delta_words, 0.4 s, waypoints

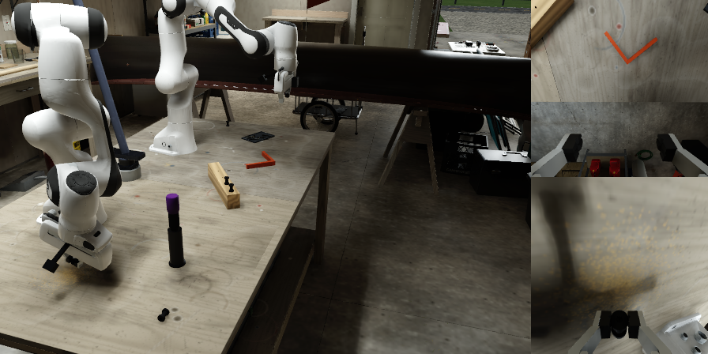R -510 712 1037, -29 93 21, -90 -34 26, 17. L 83 438 1793, 0 100 0, 29 0 96, 80. Camera 1511, 1 40 92, 100 -2 0

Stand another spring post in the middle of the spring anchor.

R right 90 up 20 away 118 tipnear 7 cw 12 tipleft 12 close 17 L right 0
